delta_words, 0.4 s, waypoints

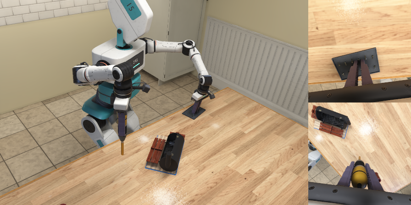R -83 726 892, -1 100 0, -7 0 -100, 36. L 332 1077 1543, -12 98 12, -71 0 -70, 9. Base. Camera 1094, 3 55 83, 100 -6 0

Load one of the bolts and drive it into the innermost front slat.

R up 2 away 1 tipaway 0 close 10 L down 2 away 1 close 9 B500500500
